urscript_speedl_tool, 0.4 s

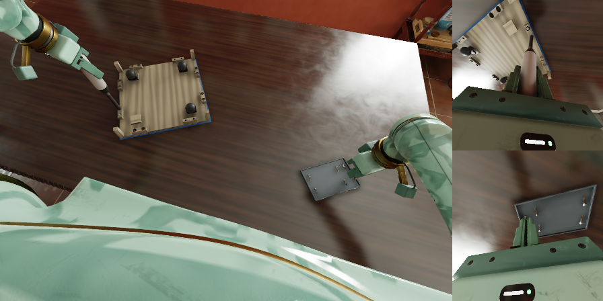R 364 529 184, 0 100 0, -96 0 -28, 3. L -360 380 421, 14 95 29, -89 0 45, 30. Base. Camera 1320, 0 90 44, 100 0 0

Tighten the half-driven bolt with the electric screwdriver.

speedl(in_tool([0.000, 0.000, 0.000, 0.00, 0.00, 0.00]), a=5) # right
rq_move(242) # right
speedl(in_tool([0.030, -0.036, -0.030, 0.00, 0.00, 0.00]), a=5) # left
rq_move(255) # left
set_base([0.000, 0.000, 0.000])
